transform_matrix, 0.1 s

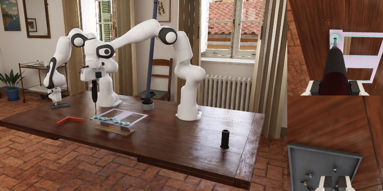R 287 -728 27, 0 0 -100, -39 -92 0, 8. L 514 -118 300, 0 0 -100, -100 4 0, 37. Camera 1797 916 669, -85 -45 -27, -46 89 -1
right matrix: 0.921 -0.391 -0.001 0.287 -0.391 -0.921 -0.001 -0.728 -0.001 0.002 -1.000 0.027; gripper: 0.008
left matrix: -0.042 -0.999 0.004 0.514 -0.999 0.042 -0.001 -0.118 0.000 -0.004 -1.000 0.300; gripper: 0.037

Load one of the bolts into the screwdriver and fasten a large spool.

right matrix: 0.921 -0.390 -0.001 0.286 -0.390 -0.921 -0.004 -0.728 0.000 0.004 -1.000 0.026; gripper: 0.009
left matrix: -0.042 -0.999 0.004 0.514 -0.999 0.042 -0.001 -0.118 0.000 -0.004 -1.000 0.301; gripper: 0.027
